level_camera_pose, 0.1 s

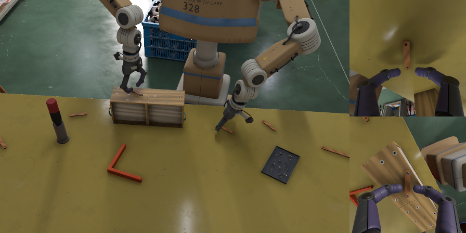R -147 882 1055, 2 100 -1, 63 0 78, 21, tips 0 -19 130, 0 18 131. L 204 1003 978, -25 95 18, -59 0 -81, 28, tips 0 22 130, 0 -22 131. Base. Camera 1781, 1 70 71, 100 -1 0
R463721514502600499563500578021t500500500i500500500 L551751494475595518441500419028t500500500i500500500 B500500500

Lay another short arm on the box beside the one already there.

Ri500499500 L551752494475595518441500419022t500497498i500505498
